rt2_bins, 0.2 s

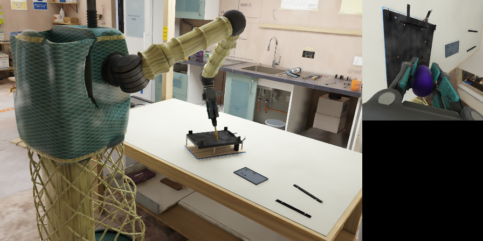R 682 -237 210, -21 -42 -88, -59 -67 46, 32. Base. Camera -808 -1196 800, 73 59 -34, 64 -77 4

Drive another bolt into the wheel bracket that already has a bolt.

0 128 127 128 125 125 122 255 128 128 128
